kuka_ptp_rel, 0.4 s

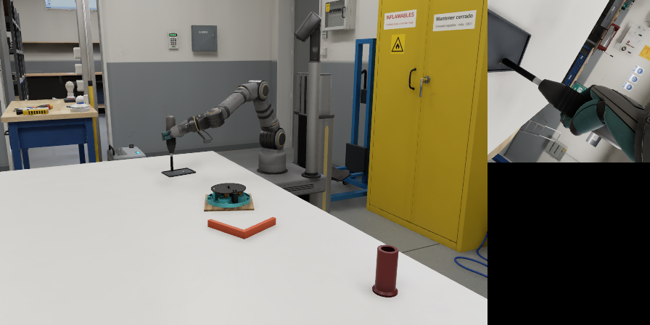R joints -30 21 2 91 -89 50 29, 603 132 140, 48 -81 -34, 86 51 0, 0, tips 14 38 101, 17 43 102, 4 33 100. Torso joints 310. Base. Camera 992 1836 448, -38 -89 -23, -92 39 -1

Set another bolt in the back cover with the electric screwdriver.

PTP_REL {A1 0.58, A2 -5.79, A3 -0.08, A4 7.68, A5 -3.82, A6 -5.68, A7 2.63}
